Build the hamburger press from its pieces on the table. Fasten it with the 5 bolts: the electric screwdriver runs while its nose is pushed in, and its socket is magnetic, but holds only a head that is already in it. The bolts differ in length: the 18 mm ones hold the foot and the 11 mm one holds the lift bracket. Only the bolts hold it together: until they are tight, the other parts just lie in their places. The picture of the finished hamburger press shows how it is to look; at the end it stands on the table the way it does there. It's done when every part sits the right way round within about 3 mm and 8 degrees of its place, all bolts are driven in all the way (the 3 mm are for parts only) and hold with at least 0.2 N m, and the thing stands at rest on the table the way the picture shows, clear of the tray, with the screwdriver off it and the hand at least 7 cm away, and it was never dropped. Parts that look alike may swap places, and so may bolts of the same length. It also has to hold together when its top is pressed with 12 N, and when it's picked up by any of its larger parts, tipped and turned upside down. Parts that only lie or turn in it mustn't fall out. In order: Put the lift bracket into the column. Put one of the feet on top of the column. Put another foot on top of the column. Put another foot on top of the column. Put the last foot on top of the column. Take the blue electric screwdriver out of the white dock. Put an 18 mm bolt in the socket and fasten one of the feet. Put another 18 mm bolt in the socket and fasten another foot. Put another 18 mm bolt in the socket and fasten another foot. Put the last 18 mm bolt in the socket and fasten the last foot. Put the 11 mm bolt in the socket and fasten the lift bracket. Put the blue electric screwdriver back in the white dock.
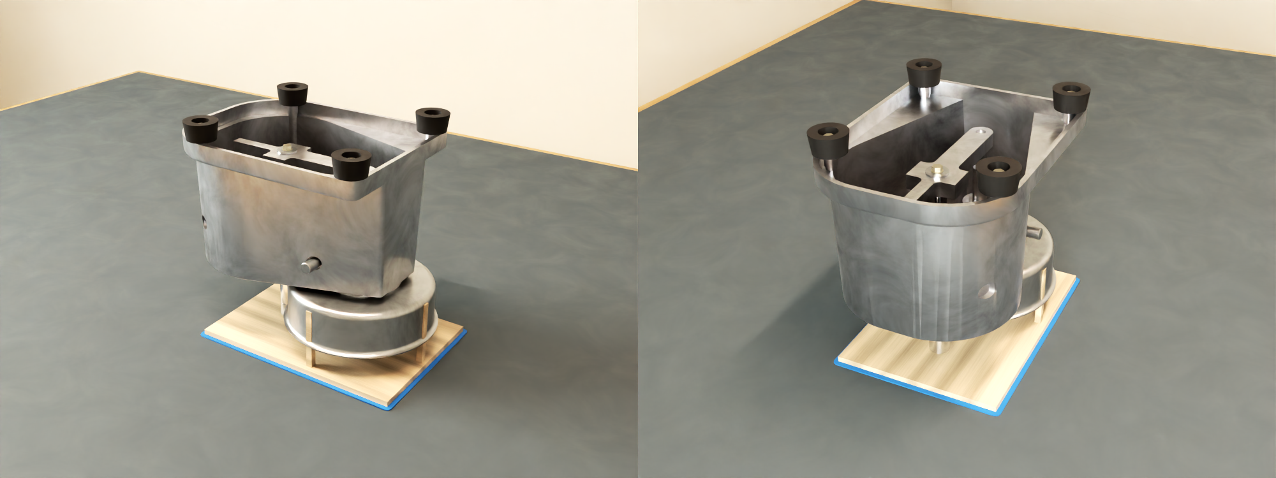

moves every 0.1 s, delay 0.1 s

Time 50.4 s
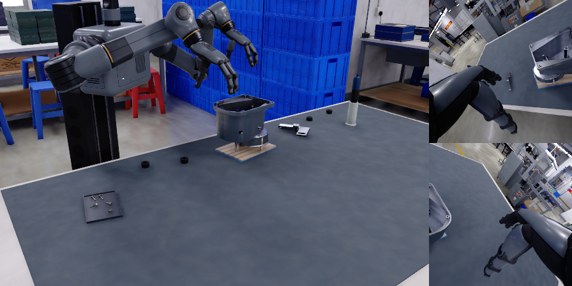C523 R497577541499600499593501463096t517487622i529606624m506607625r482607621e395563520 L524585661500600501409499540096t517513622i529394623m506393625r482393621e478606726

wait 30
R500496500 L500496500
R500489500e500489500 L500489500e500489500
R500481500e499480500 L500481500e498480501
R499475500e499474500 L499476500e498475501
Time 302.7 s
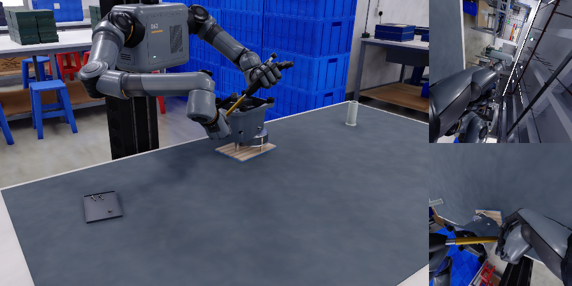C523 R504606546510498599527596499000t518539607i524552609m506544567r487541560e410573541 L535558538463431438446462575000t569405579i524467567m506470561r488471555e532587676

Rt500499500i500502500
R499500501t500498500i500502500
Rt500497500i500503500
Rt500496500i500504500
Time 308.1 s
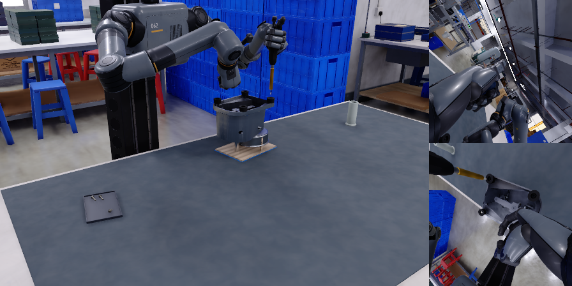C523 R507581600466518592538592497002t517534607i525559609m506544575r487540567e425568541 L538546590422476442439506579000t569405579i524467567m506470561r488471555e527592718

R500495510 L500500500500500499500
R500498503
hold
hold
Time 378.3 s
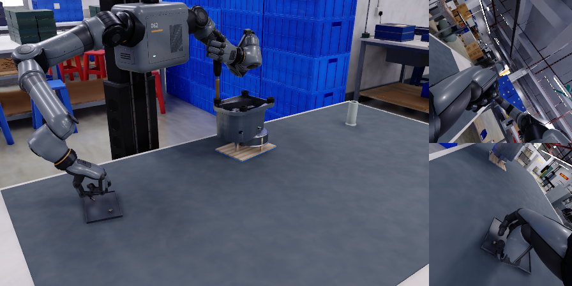C523 R407651506499600498595502530001t517534607i525559609m506544575r487540566e351565566 L485554597403476505503507600000t568405579i524467567m506470561r488471555e526597707

hold
hold
hold
hold
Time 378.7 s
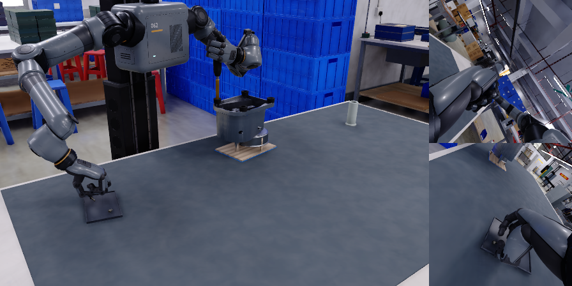C523 R407651506499600498595502530001t517534607i525559609m506544575r487540566e351565566 L485554597403476505503507600000t568405579i524467567m506470561r488471555e526597707

hold
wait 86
R499500500500498500500
R499501500500495500500
R499502499500494499500
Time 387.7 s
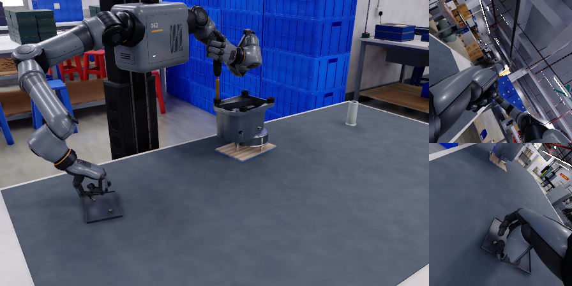C523 R407651505499600498595502531001t517534607i525559609m506544575r487540566e351565565 L485554597403476505503507600000t568405579i524467567m506470561r488471555e526597707

R498502499500495500500
R498503500500497500500
R499506500
R500507501
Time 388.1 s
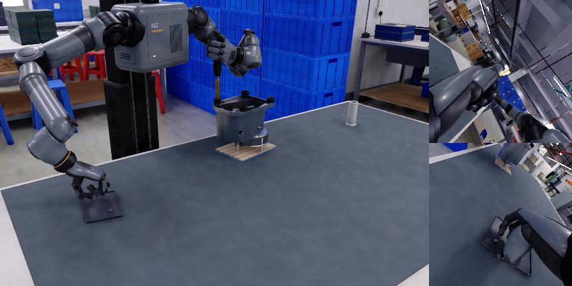C523 R407652505499600498592501538001t517534607i525559609m506544575r487540566e353567564 L485554597403476505503507600000t568405579i524467567m506470561r488471555e526597707

R500505501
R499503500
hold
hold
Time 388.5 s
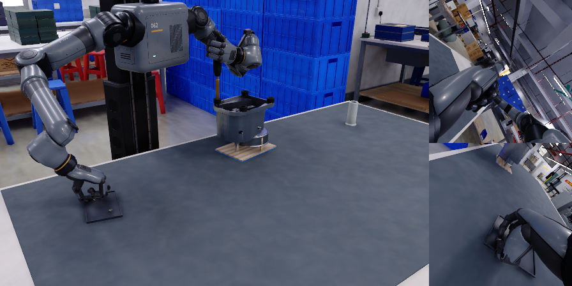C523 R407654505499600498592501538001t517534607i525559609m506544575r487540566e353568564 L485554597403476505503507600000t568405579i524467567m506470561r488471555e526597707

Rt500503501i500497500
Rt500504500i499495500
Rt500504500
Rt500504500i499495500
Ri499496500
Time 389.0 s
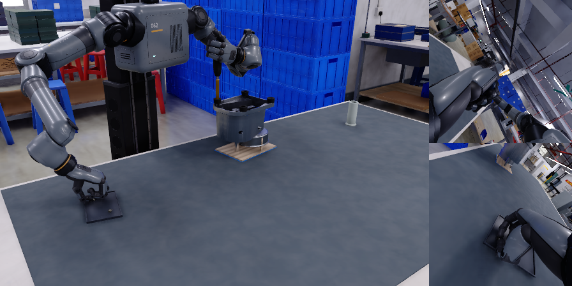C523 R406654505499600498592501538000t517538607i525554609m506544575r487540566e353568564 L485554597403476505503507600000t568405579i524467567m506470561r488471555e526597707

Rt500498500i500500501
Rt501500499i500499499m500500499
Rt501502498i500498498m500500497r500500498
Rr500500497
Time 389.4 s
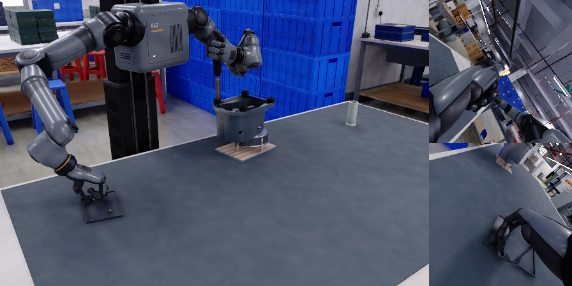C523 R406654505499600498592501538000t517538607i524552609m506544574r487540566e353568564 L485554597403476505503507600000t568405579i524467567m506470561r488471555e526597707

Rt501503499i500497499m500500497
Rm500500497r500500497
Rm500500497r500500497
Rm500500497
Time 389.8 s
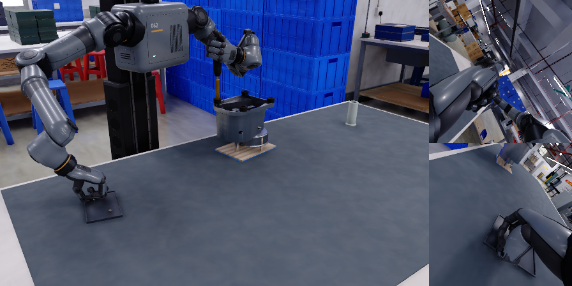C523 R406654505499600498592501538000t517539606i524552609m506544570r487540563e353568564 L485554597403476505503507600000t568405579i524467567m506470561r488471555e526597707

Ri500497498r500501498
hold
hold
hold
